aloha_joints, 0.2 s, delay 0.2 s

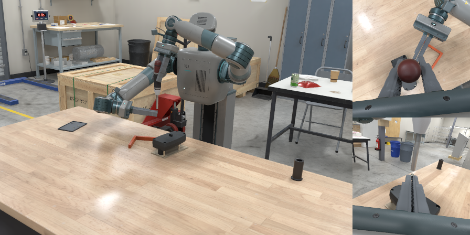R joints 59 17 -48 74 -48 88 -72, 565 59 183, -57 81 -13, 82 57 0, 2. L joints 112 28 -75 109 -81 97 -117, 565 65 355, 33 -12 -94, -35 -94 0, 33. Torso joints 580. Camera 1917 1129 730, -78 -54 -31, -58 81 3
[1.960, 0.493, -1.313, 1.899, -1.417, 1.700, -2.038, 0.26, 1.026, 0.290, -0.838, 1.288, -0.840, 1.537, -1.259, 0.01, 0.580]

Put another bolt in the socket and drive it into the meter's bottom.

[1.945, 0.497, -1.319, 1.919, -1.431, 1.691, -2.026, 0.12, 1.028, 0.289, -0.838, 1.287, -0.839, 1.537, -1.258, 0.00, 0.580]
